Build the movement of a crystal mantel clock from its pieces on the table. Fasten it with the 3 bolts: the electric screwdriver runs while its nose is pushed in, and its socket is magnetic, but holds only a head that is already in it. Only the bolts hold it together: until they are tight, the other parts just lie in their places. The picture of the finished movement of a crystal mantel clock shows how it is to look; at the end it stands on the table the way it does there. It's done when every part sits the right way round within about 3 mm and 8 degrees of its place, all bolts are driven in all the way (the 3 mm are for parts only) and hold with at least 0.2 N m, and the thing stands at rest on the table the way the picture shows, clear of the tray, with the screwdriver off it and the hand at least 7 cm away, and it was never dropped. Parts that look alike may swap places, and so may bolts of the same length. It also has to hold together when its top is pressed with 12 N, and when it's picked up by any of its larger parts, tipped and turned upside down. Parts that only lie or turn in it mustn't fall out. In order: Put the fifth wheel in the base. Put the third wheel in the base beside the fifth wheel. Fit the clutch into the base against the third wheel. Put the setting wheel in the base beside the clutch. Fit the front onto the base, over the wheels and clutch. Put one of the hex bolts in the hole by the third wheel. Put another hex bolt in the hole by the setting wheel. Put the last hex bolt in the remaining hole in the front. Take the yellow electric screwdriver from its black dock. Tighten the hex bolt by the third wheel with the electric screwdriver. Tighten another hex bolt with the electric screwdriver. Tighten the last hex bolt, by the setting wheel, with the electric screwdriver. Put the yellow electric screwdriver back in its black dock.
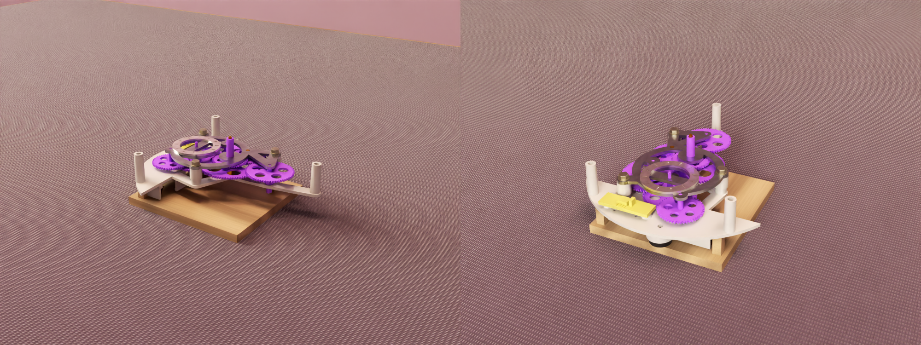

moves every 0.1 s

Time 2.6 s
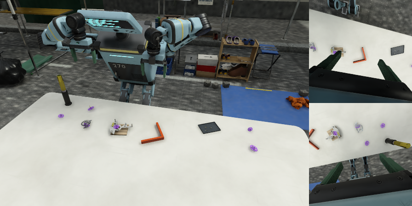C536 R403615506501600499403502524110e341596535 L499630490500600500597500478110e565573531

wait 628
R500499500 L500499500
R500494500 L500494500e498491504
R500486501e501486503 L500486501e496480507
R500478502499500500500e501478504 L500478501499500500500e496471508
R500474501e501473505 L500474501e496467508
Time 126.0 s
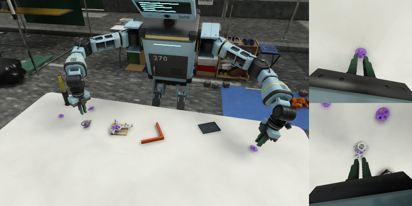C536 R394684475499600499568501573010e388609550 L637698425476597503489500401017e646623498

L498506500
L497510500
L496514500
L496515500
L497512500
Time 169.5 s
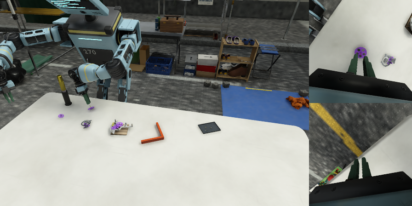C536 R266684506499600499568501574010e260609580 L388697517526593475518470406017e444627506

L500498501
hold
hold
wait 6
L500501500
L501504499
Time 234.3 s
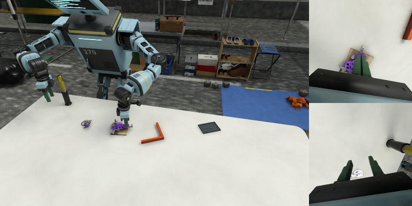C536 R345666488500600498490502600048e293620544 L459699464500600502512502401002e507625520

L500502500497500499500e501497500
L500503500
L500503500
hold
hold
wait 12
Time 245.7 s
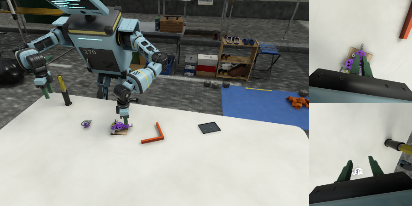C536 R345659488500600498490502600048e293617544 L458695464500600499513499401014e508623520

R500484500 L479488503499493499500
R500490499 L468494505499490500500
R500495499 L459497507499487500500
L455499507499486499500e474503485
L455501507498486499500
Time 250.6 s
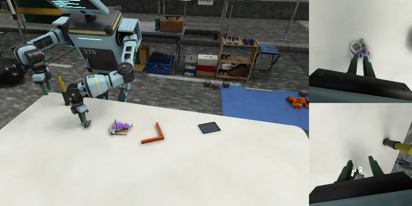C536 R345654488500600498490502600048e293614543 L391702474506600495577492437017e458634507

L502512499
L501508500
L500505499
L500503500
hold
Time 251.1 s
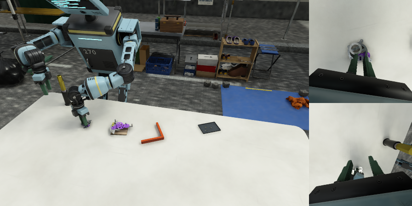C536 R345654488500600498490502600048e293614543 L392705474506600495577492437017e457635507

L500501500
L500500500500500500483
L500500500
hold
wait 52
L500499500
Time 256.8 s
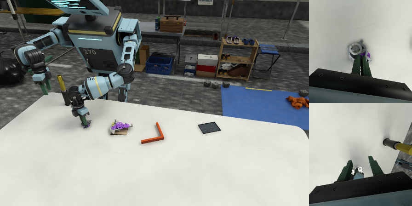C536 R345654488500600498490502600048e293614543 L392706474506600494577492437004e457635507

L500496500
L500491500
L501485500
L503480499500498501500
L511479497500492501500
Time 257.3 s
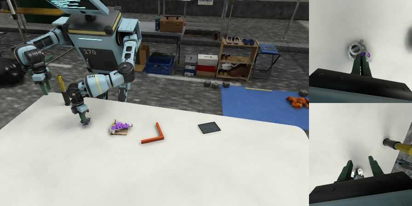C536 R345654488500600498490502600048e293614543 L392699474505600494578492438004e459633507

L520482496500486501500
L528487495500479501500e525494500
L534491494500474502500
L537493494500472502500
L539493495500471502500
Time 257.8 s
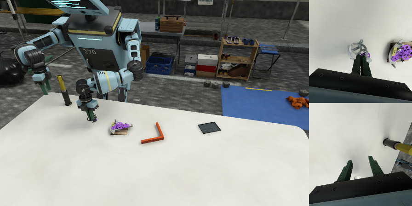C536 R345654488500600498490502600048e293614543 L408692471504600496597495474004e474630507

L539493495500471502500
L539494495500471501500e531495508
L539495494500471501500
L539496493500471501500
L539498494500472501500
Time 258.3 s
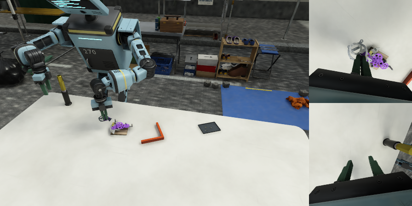C536 R345654488500600498490502600048e293614543 L429689467503600498595498530004e491629512

L539499494500472501500
L537499494500472501500
L534501494500475501500
L526504495500481501500e514497507
L517506497500487501500
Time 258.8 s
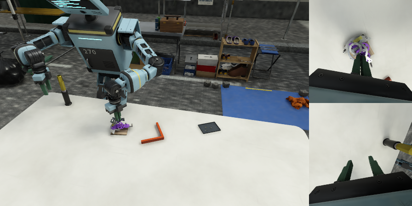C536 R345654488500600498490502600048e293614543 L447689464502600499573499569004e502629518

L508505498500494500500
L502503499
L500502500
hold
hold
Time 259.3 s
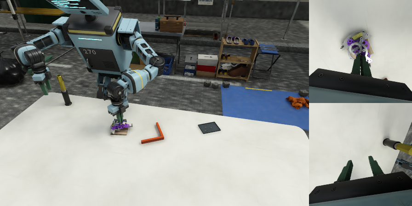C536 R345654488500600498490502600048e293614543 L450691464502600499567499574004e503629519

hold
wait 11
L499501500501500501500
L499503500501500502500
L499504500501500502500
L499503500
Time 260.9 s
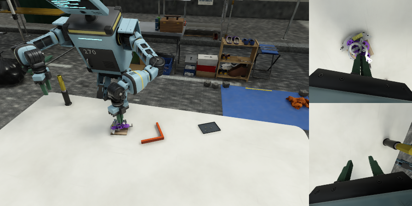C536 R345654488500600498490502600048e293614543 L450693464500600500567500574004e503629519

L499502501
L500502501
L500502500
L500502500
L500502500
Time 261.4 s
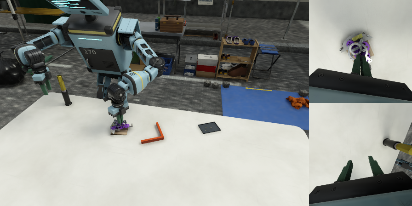C536 R345654488500600498490502600048e293614543 L449694464500600501567500574004e503630519

L500501500
hold
hold
hold
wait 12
L500502500
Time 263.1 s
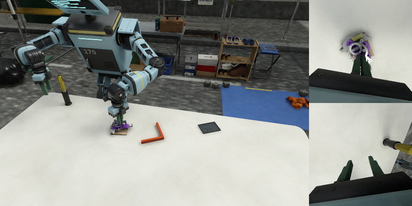C536 R345654488500600498490502600048e293614543 L449694464500600500567500574004e503630519

L501504500
L501504500
L500504499
L500504499
L500504500
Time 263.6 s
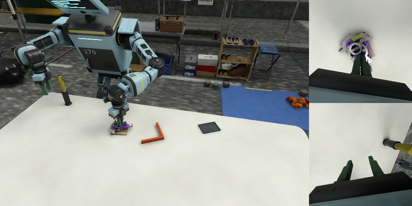C536 R345654488500600498490502600048e293614543 L450696464500600501567500574004e503631519

L500504501
L499503500
L499502500
L500502500
L500502500
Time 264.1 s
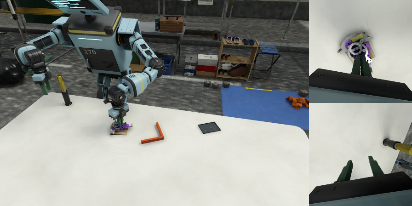C536 R345654488500600498490502600048e293614543 L449698464500600500567500574004e502632519

L500502500
hold
hold
hold
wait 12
L500502500500500500514
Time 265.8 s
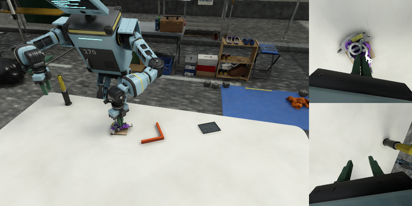C536 R345654488500600498490502600048e293614543 L449698464500600500567500574004e502632519

L500502500500500500510
hold
hold
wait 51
L500500500
L500498500
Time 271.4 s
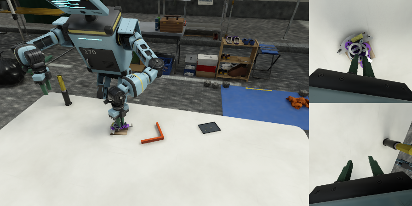C536 R345654488500600498490502600048e293614543 L449698464500600500567500574014e502632519

L500495500
L500489500
L500484500
L500485500
L500489500
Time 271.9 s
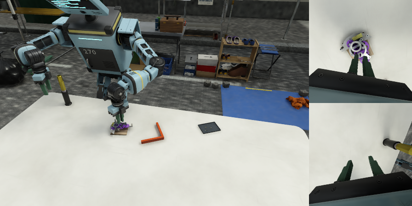C536 R345654488500600498490502600048e293614543 L450692464500600500567500574014e503630519

L500493500
hold
hold
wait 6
B500502500
B500506500
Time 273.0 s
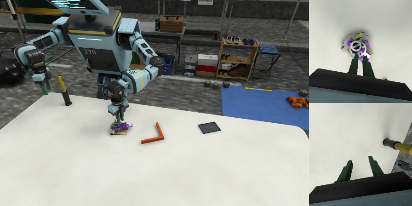C536 R345654488500600498490502600048e293614543 L450691464500600500567500574014e504629519

B500511500
B500515500
B501520500
B501524500
B501527500
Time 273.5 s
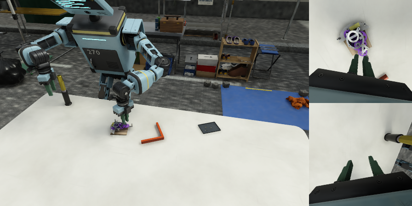C536 R354654485500600498490502600048e302614541 L458690461500600500567500574014e513629516

B500529500
B500532500
B501534500
B501536500
B501537500
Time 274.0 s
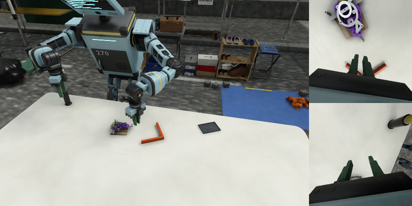C536 R372654481500600498490502600048e319614536 L476691457500600500567500574014e530629512

B501537500
B501536500
B501535500
B500534500
B500532501
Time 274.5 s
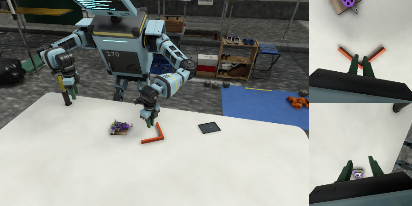C536 R389654476500600498490501600048e339614531 L494691452500600500567500574014e549629507

B501530501
B501527500
B500523499
B500519500
B501515500
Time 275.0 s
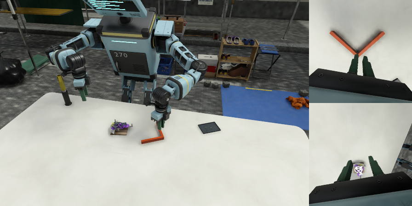C536 R405654473500600499490501600048e353614528 L509691449500600500567500574014e563629504

B501510500
B500506500
hold
hold
hold
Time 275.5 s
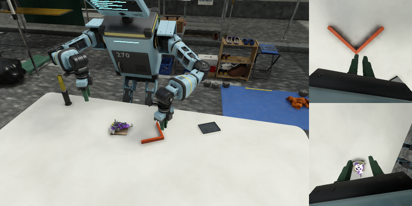C536 R408654472500600498490502600048e355614527 L512691448500600500567500574014e566629503

hold
hold
hold
hold
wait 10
L501500500500501500504
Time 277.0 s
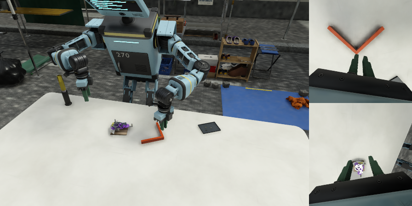C536 R408654472500600498490502600048e355614527 L512691448500600500567500574014e566629503

L504500501500505500500
L508501502500510500500
L514502504500517500500
L519503505500524501500
L521503505500527501500
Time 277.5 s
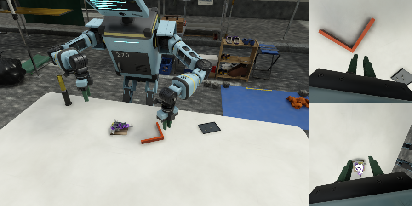C536 R408654472500600498490502600048e355614527 L518691450499600500584500555018e570628506

L522503505500528500500
L523503505500529500500
L523503505500529500500
L523502506500529501500
L524502507500529501500e515491512
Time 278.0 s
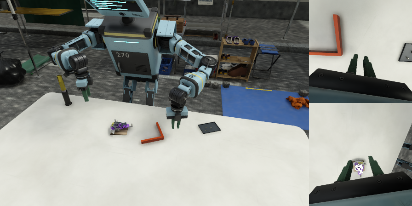C536 R408654472500600498490502600048e355614527 L530693452499600501600501509018e579626512

L524501506500529500500
L523501506500529500500
L523503506500529501500
L523503505500529501500
L523503505500529500500
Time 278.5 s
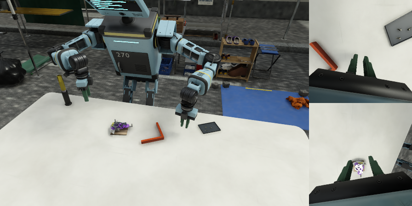C536 R408654472500600498490501600048e355614527 L544694456498600501586503450018e586623519

L522502505499529500500
L523502506499529501500
L523502506500529501500
L523503506500529500500
L523503505499529500500
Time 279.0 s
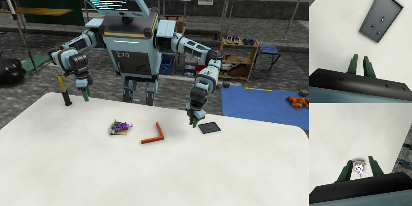C536 R408654472500600498490502600048e355614527 L557695459498600502547503412018e591620525

L523503505499529501500
L523502505500529501500
L522502505500529500500
L523502505499529500500
L523503506499529501500
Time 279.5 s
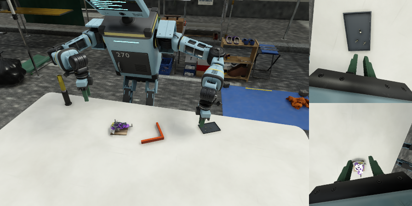C536 R408654472500600498490502600048e355614527 L570697461497600502493502400018e594618530

L523503506499528501500
L520504504499524500500
L515505504500519500500
L508506503500512500500
L504505501500505500500
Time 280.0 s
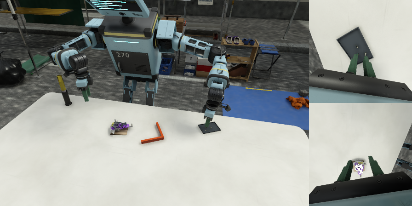C536 R408654472500600498490502600048e355614527 L579699464497600502454501411018e596617533

hold
hold
hold
L500500500
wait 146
L500500500500500500495
L500503501500502500500
